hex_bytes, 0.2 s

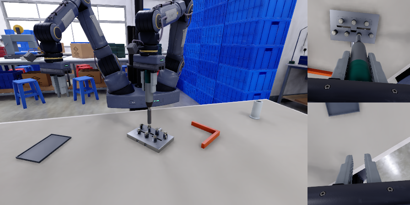R -393 195 641, -1 100 0, -96 -1 29, 20. L -18 164 573, 0 100 0, -79 0 62, 31. Base. Camera 369, 0 36 93, 100 0 0

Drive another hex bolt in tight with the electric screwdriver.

800800800800800800D277FB80C83A800800800FFD800800800
